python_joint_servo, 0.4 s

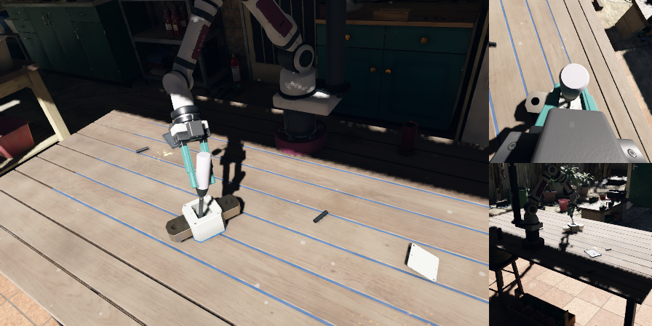R joints 24 28 115 54 49 -160, 443 -27 157, 46 48 -75, 87 -41 27, 33. Camera 872 454 650, -63 -51 -59, -54 83 -14
arm.servo_j([0.410, 0.480, 2.005, 0.936, 0.863, -2.797])
arm.gripper.move(0.033)

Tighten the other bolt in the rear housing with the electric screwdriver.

arm.servo_j([0.406, 0.425, 2.056, 0.975, 0.838, -2.845])
arm.gripper.move(0.000)
